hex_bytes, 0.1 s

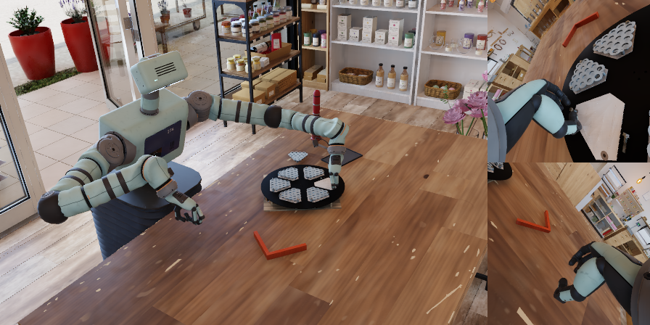R -219 860 1211, 0 100 0, 89 0 -45, 18, tips 14 18 91, 14 60 92, 5 36 62. L 260 967 1549, 0 100 2, 11 -2 99, 8, tips 15 -25 91, 15 -54 92, 5 -37 62. Base. Camera 1007, -3 48 88, 100 7 0

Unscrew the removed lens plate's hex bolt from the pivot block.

800800800800800800C64800800800800800800800800800800800800800800800EE87FB7E180080182A800800800800800800800
